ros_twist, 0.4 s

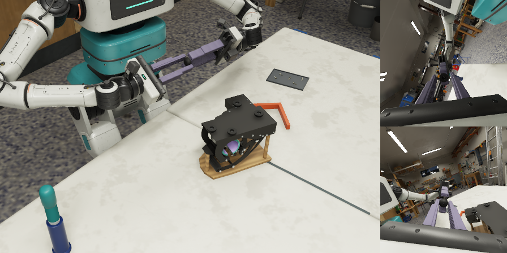R 387 -15 291, 0 100 0, 87 0 -50, 28. L 387 5 293, 0 -100 0, -50 0 -87, 44. Base. Camera 1258 -737 971, -59 51 -63, 64 77 2

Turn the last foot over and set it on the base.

right_twist: {linear: {x: 0.000, y: 0.000, z: 0.000}, angular: {x: 0.00, y: 0.00, z: 0.00}}
right_gripper: {position: 0.044}
left_twist: {linear: {x: 0.000, y: 0.000, z: 0.000}, angular: {x: 0.00, y: 0.00, z: 0.00}}
left_gripper: {position: 0.025}
cmd_vel: {linear: {x: 0.000, y: 0.000}, angular: {z: 0.000}}
